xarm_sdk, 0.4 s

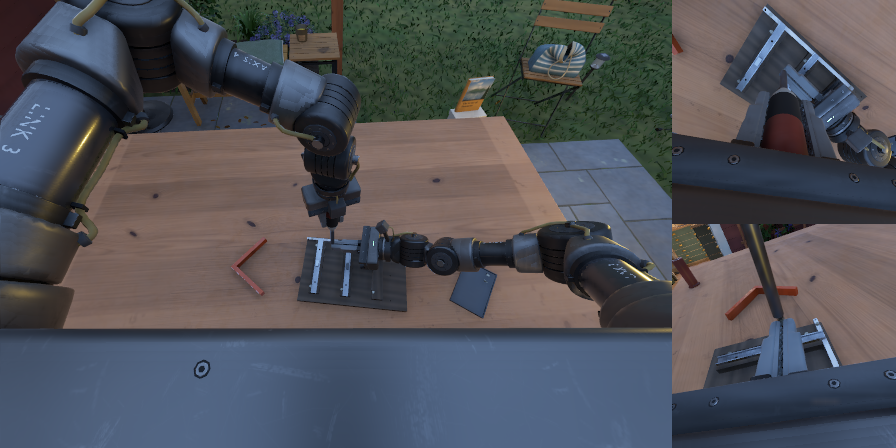R 427 -1 95, 17 96 -21, 99 -17 -1, 2. L 430 9 235, 1 1 -100, 33 -94 0, 31. Base. Head 0 60. Camera 117 0 755, 50 0 -87, 0 -100 0
right.set_servo_cartesian([427.3, -1.4, 95.3, -178.2, -77.9, 78.4])
right.set_gripper_position(13)
left.set_servo_cartesian([429.8, 9.3, 235.3, -179.8, -0.4, 19.5])
left.set_gripper_position(243)
base.move(0.0, 0.0, 0.0)
head.move(-0.1, 60.0)

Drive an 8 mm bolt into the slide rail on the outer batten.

right.set_servo_cartesian([427.3, -1.5, 96.2, -178.2, -77.9, 78.4])
right.set_gripper_position(0)
left.set_servo_cartesian([430.1, 9.1, 225.5, -179.9, -0.5, 19.5])
left.set_gripper_position(80)
head.move(0.0, 60.0)
